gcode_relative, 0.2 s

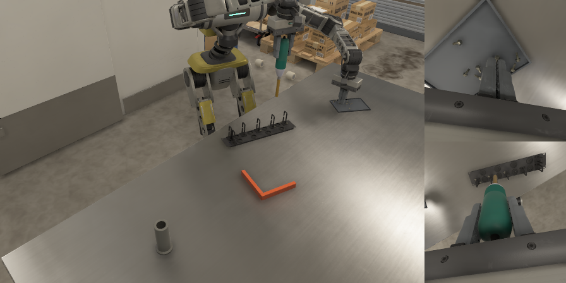R 498 -29 1106, 0 0 -100, 0 -100 0, 36. L 420 378 775, 0 0 -100, -92 -39 0, 2. Base. Camera 1400 -678 1590, -72 32 -62, 40 92 0

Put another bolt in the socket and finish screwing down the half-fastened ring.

T1 G91 G1 X0.5 Y10.7 Z-4.2 A0.0 B0.0 C0.0 S26.1
T2 G91 G1 X0.4 Y0.0 Z3.0 A0.0 B0.0 C0.0 S0.3
